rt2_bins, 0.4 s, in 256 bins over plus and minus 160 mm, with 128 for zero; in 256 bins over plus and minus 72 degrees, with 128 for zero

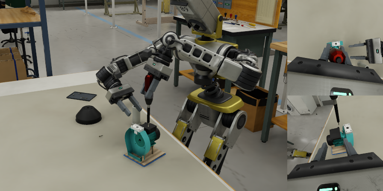R 501 12 168, -5 85 -53, 100 6 0, 53. L 529 116 285, 47 -12 -88, -27 -96 -1, 30. Base. Camera 1278 920 724, -62 -68 -38, -74 67 1

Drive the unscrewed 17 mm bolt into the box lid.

0 128 128 128 128 128 128 133 125 129 123 128 128 128 255 128 128 128
